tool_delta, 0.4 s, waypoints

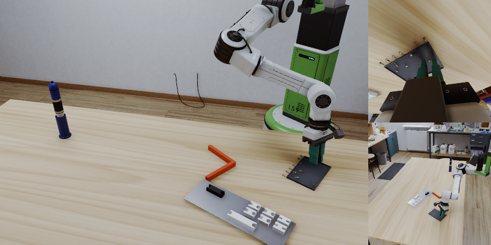R 453 691 868, 9 98 -15, 86 0 51, 15. Base. Camera 721, 0 53 85, 100 0 0

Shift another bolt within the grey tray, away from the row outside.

R496499512
